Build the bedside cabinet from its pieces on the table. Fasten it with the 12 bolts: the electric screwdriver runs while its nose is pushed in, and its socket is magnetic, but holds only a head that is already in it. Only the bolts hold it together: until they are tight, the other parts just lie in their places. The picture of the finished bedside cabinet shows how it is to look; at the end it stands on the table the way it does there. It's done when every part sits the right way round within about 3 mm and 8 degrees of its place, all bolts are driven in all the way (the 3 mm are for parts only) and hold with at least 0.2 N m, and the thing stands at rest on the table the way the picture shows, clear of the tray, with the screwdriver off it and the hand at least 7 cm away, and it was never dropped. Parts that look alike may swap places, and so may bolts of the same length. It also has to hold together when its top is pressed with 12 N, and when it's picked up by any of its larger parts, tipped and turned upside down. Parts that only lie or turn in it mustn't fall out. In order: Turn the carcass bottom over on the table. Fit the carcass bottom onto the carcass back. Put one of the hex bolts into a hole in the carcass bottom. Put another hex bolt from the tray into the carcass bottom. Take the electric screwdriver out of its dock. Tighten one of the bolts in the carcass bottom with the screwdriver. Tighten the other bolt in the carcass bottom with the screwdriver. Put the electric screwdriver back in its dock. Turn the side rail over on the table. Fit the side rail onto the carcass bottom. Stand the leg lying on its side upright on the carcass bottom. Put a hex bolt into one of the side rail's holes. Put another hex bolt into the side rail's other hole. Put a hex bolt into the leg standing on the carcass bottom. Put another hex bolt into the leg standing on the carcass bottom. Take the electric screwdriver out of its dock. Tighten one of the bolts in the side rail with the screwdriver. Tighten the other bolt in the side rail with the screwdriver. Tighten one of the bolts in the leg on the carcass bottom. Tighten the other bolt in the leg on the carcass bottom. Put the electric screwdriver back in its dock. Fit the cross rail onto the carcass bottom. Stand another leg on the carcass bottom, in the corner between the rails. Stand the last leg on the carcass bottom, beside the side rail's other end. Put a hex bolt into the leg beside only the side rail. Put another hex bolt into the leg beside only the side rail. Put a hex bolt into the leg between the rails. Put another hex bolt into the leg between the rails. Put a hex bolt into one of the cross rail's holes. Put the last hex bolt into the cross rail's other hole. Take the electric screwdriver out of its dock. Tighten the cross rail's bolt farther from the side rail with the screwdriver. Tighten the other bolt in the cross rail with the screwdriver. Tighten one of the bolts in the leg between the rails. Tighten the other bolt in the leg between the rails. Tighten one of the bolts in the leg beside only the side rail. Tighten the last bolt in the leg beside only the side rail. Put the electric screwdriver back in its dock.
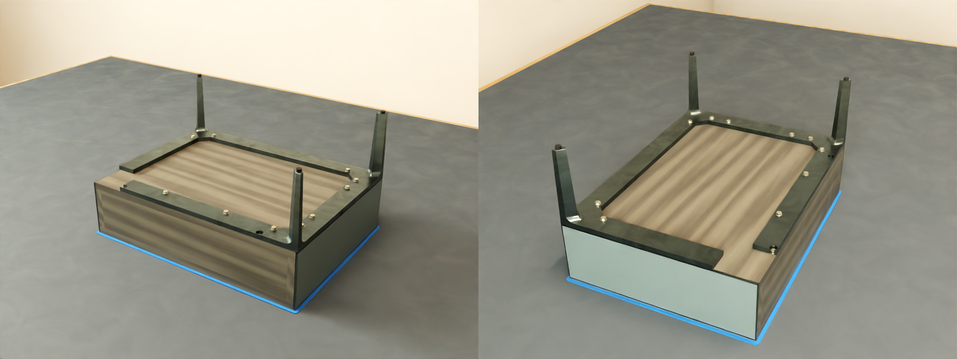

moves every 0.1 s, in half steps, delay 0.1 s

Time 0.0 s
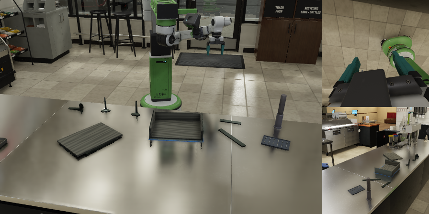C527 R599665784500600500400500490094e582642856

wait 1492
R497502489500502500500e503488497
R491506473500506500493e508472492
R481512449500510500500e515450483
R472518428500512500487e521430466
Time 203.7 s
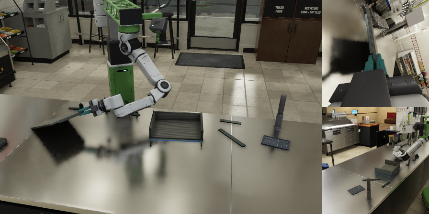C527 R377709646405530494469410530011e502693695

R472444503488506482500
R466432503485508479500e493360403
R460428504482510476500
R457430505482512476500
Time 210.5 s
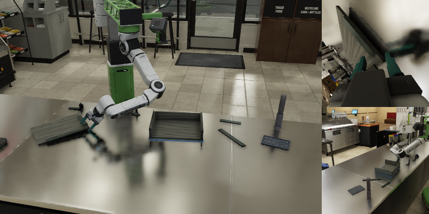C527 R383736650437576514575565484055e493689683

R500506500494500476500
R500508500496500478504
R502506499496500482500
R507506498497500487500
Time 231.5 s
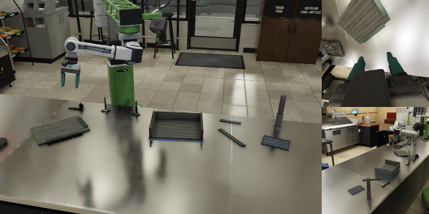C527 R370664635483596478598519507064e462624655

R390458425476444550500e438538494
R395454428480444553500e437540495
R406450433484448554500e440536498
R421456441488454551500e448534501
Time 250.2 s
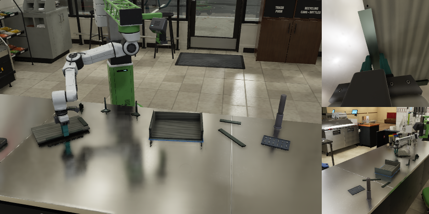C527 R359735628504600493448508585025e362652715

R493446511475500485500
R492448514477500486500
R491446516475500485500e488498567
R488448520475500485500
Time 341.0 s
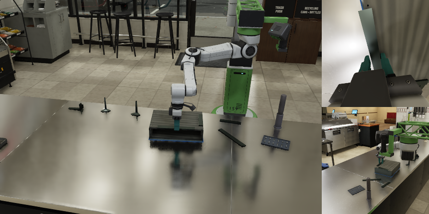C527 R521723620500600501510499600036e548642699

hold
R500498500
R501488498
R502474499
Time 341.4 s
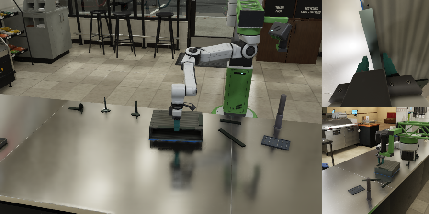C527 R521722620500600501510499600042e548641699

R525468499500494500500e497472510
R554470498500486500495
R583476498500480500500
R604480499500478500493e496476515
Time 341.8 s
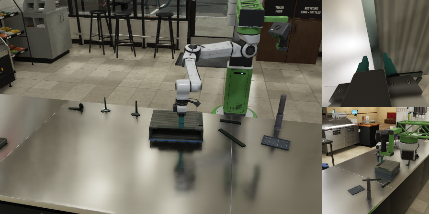C527 R530716619500600501503499600042e547637700

R610484501500476500500
R608490500500474500490e500484500
R606496499501474498500
R602490498501474498500e504488486
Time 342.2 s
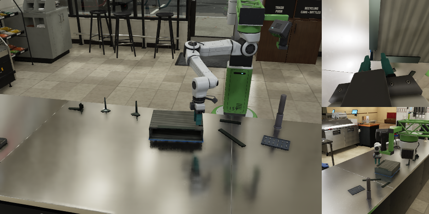C527 R553713619499600500484500599032e547633703

R602494498501474498500
R604494499500474500496
R606496498500476500500e511494468
R605498495501476498497
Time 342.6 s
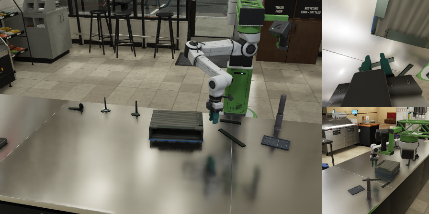C527 R576712619499600500465500594028e548631699

R603496493501474498500
R603494493500474500500e520498449
R607498494500474500500
R607496494501474498495e529502437
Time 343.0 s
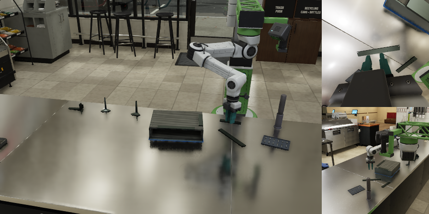C527 R599712618499600500448499585025e552631689

R608498492501476498500
R608508490501476498500
R605516493500474500500e544516429
R600520496498474499495
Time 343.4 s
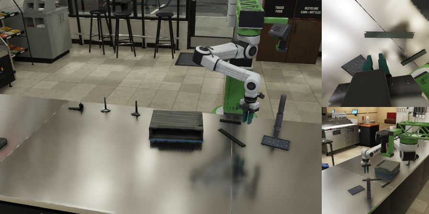C527 R622712616500600500433500574020e559633674

R599528500500476500500
R598538499500478500500e557530435
R599542495500478500500
R597544495501478498497
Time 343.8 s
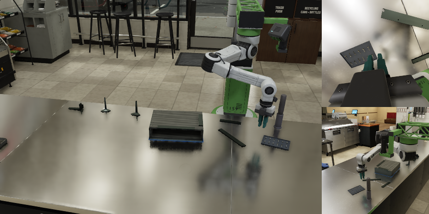C527 R644719616499600500421499561015e570638659

R586544496499478498507e563534451
R569548498498482499500
R546548498498488499500
R523546500
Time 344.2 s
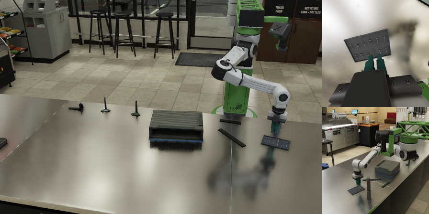C527 R661730615500600500412500548012e584645648

R506530500
R502520501
R500510500
R500504500
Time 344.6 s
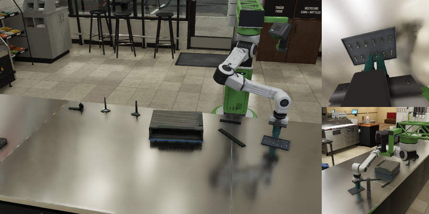C527 R663736615500600500412500547012e587651647

hold
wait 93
R499502502500498500500
R498510506502496501500
R500518508502496501500e502504501
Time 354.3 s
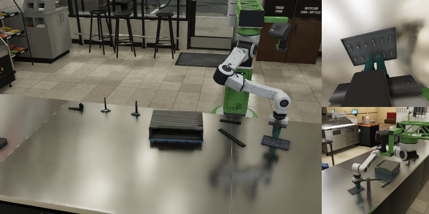C527 R663736615500600500412500547012e587652647

R500518506
R499512502
R498510501
R498506501
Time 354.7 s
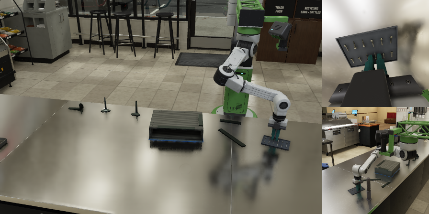C527 R663740616500600501411500545012e588653647

R500504500
hold
hold
R500498500500500500488
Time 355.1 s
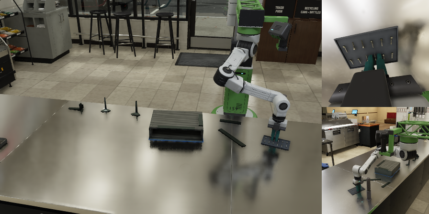C527 R662741616500600500411500545012e588654647

hold
hold
hold
hold
hold
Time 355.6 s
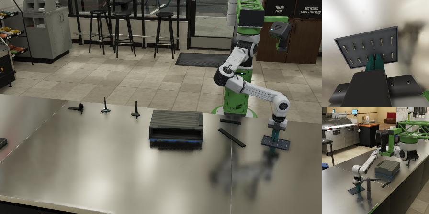C527 R662741616500600501411500545006e588654647

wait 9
R499496502
R501490502
R502486501500494500500
R502490501500484500500
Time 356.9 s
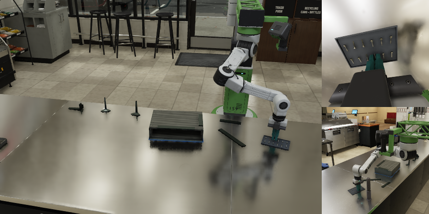C527 R663740616500600500411500545006e587653647

R499494502500472500500
R498498501500456500500e500480494
R496500501500446500500
R496500501500440500500
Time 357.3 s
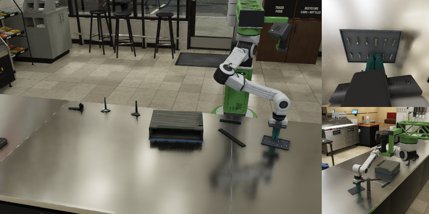C527 R662739616500600500402500520006e588650647

R496498501500438500500e503476497
R496500501500438500500
R496500499500438500500
R496500499500436500500e504480493
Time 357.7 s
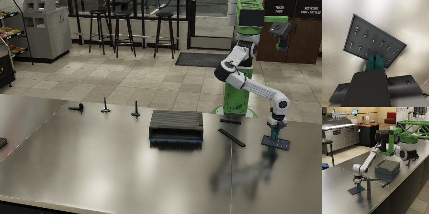C527 R661739616500600500403500474006e588646646

R497498497500436500500
R497498497500438500500
R499496498500438500500e508476494
R498500499500436500500
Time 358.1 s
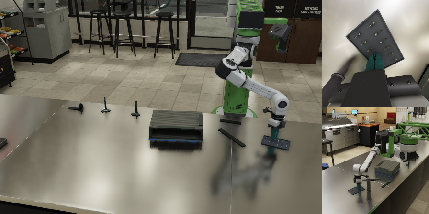C527 R661739616500600500426500433006e589642645

R498500499500436500500
R499500498500438500500e510480494
R499500496500438500500
R499500496500438500500
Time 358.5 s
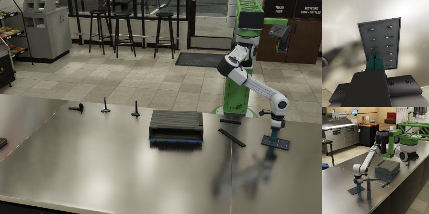C527 R661739615500600499466500406006e591638643

R497500497500438500500e509484496
R499498498500436500500
R499500498500436500500
R501500496500438500500e512484493
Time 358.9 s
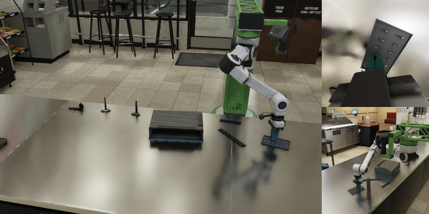C527 R660739615500600500513500401006e592634643

R501500496500438500500
R501500496500436500500
R501502498500436500500e512488495
R503498497500438500500
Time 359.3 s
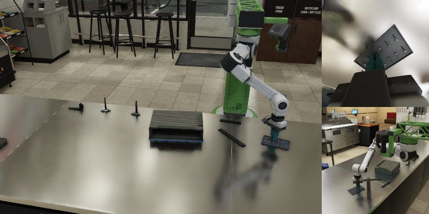C527 R660739614500600500557500418006e595632641

R503498497500442500500
R501498496500452500500
R501498498498464499500e507490496
R502502501500478500500
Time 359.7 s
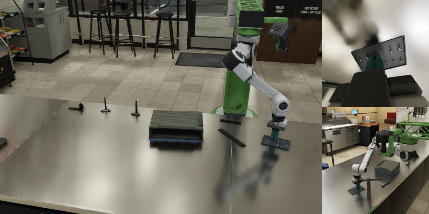C527 R661739613500600500585500447006e597629640

R502508501500490500500
R502512501
R500508500
hold
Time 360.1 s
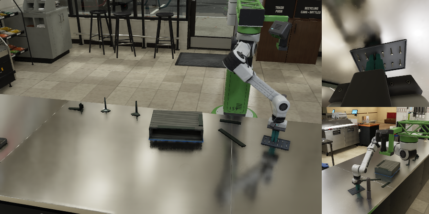C527 R661741613500600500588499453006e598629640

hold
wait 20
R500500500500498500514
R500500500500498500505
hold
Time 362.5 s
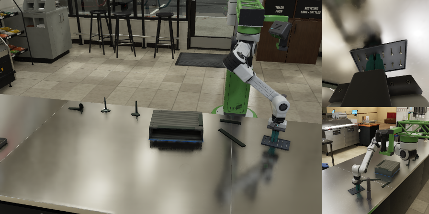C527 R661741613500600500589499454006e598630640

hold
hold
R500488500500502500500
R501472498500506500500
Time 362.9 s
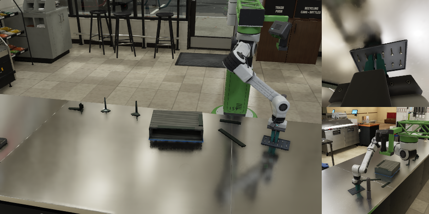C527 R661741613500600500588500453011e598630640

R496470493503522503500
R492478485507540506500
R489482480506554508500e511490497
R489482480506560508500
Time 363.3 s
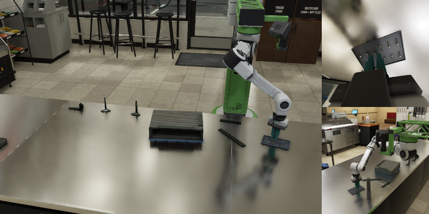C527 R660735611498600503576503435011e598627640

R489480480509562506500
R487478480509562506500e510490494
R486482482510562509500
R489482480510562509500
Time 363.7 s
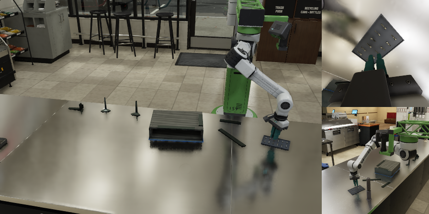C527 R657731606495599510538511408011e599625639

R490486485510562509500e509500496
R491486487510560509500
R494492492512560509500e512502495
R493498494514560510500
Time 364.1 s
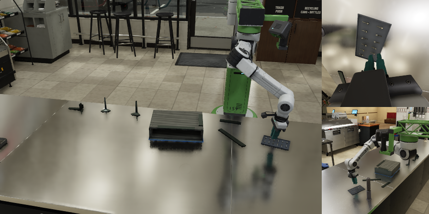C527 R655728603496598521492520402011e601625638

R495500497514560510500e512508495
R496500501516560509500
R498496501518558509500
R499496504520558512500e512510495
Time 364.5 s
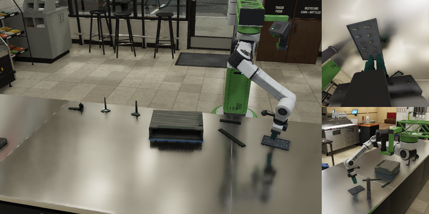C527 R654728603502595533448529419011e604627637

R502498507522558512500
R502498509524556511500e512514495
R504498509526556511500
R508496510527556514500
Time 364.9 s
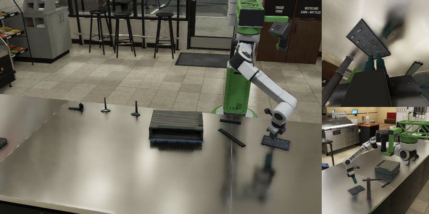C527 R654728604511588546418534454011e606629636

R510496511530554512500e500534500
R508500510532552513500
R507500512536550514500e500546500
R510498509536548514500e499552502
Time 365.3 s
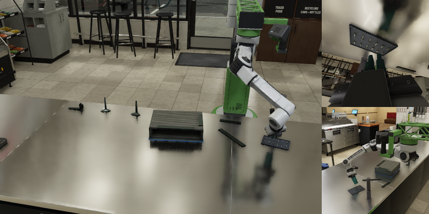C527 R656728606524578558405530499011e606636636

R510506511538548512500
R510506511540546513500e502558509
R510506509540544513500e503558511
R510512509536544512500e500556516
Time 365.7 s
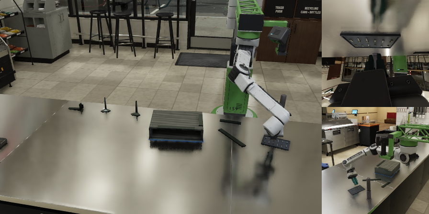C527 R658728608539562568409514539011e606647636

R507518506527532509500
R505526503515518506500
R504526501506508502500
R500518500
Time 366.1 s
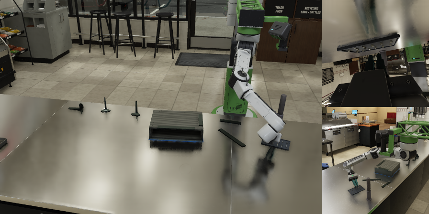C527 R660733609550553569419500558011e607657638

R501510498500500500500
hold
R500500500
hold
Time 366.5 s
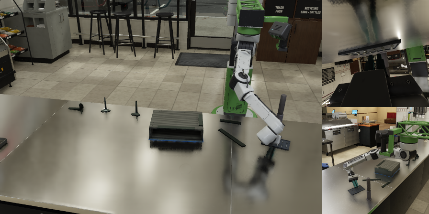C527 R660735609550553569419500559011e608659638

hold
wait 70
R500500506
R507504520e477506510
R511508530500498500500
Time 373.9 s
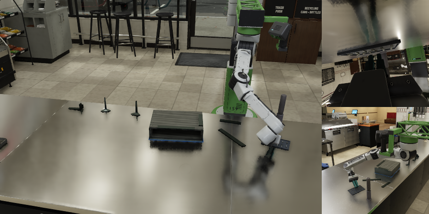C527 R660735610550553568419500559011e608659639

R510510523e480512511
R507510512
R505510505
R503510503
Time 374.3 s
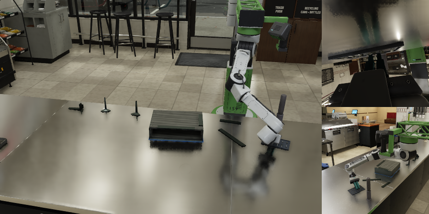C527 R662737614549553569419500558011e604661641

hold
hold
R500500500500500500489
hold
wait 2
